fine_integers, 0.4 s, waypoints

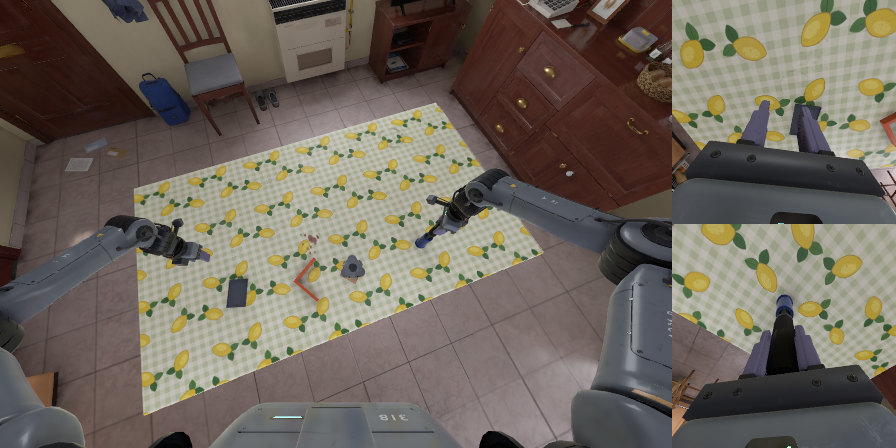R 503 -381 210, 0 0 -100, 93 -36 0, 31. L 399 500 173, 0 0 -100, 0 -100 0, 40. Base. Head 0 69. Camera 216 0 985, 36 0 -93, 0 -100 0
50332,-38137,20976,-25905,-17701,25,3141,39879,50033,17280,31383,11,-48,4026,0,0,0,-4,12000

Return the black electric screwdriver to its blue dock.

50305,-38196,18456,-25918,-17717,0,44,39907,50016,17287,31375,11,-42,4026,6,-8,2,-23,12000
